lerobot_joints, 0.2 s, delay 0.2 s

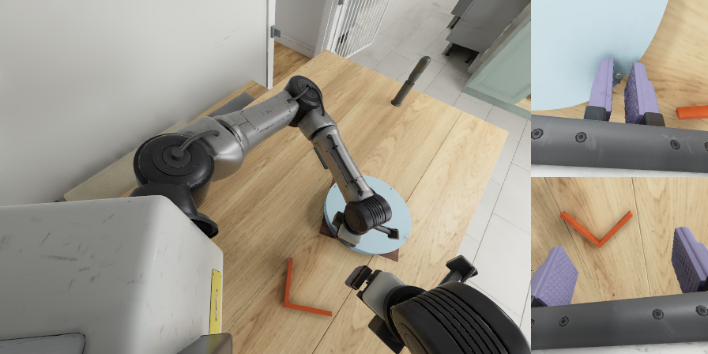R joints 84 14 -78 123 81 -98 67, 362 38 275, 13 11 -98, 64 -77 0, 94. L joints 69 50 -95 119 67 -79 40, 411 207 66, 0 -1 -100, -53 -85 1, 16. Torso joints 555. Base. Camera 165 66 687, 4 49 -87, 100 -8 0
{"right_j1.pos": 83.6, "right_j2.pos": 13.7, "right_j3.pos": -78.3, "right_j4.pos": 122.6, "right_j5.pos": 80.7, "right_j6.pos": -98.0, "right_j7.pos": 66.6, "right_grip.pos": 100, "left_j1.pos": 68.6, "left_j2.pos": 49.8, "left_j3.pos": -94.5, "left_j4.pos": 119.0, "left_j5.pos": 67.5, "left_j6.pos": -78.7, "left_j7.pos": 40.1, "left_grip.pos": 17, "t1.pos": 554.6, "forward.pos": 0.0, "left.pos": 0.0, "turn_left.pos": 0.0}

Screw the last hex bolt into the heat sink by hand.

{"right_j1.pos": 83.6, "right_j2.pos": 13.8, "right_j3.pos": -78.3, "right_j4.pos": 122.6, "right_j5.pos": 80.7, "right_j6.pos": -98.0, "right_j7.pos": 66.6, "right_grip.pos": 100, "left_j1.pos": 63.8, "left_j2.pos": 49.7, "left_j3.pos": -88.7, "left_j4.pos": 119.0, "left_j5.pos": 65.8, "left_j6.pos": -81.9, "left_j7.pos": 90.0, "left_grip.pos": 17, "t1.pos": 553.9, "forward.pos": 0.0, "left.pos": -0.1, "turn_left.pos": 0.0}
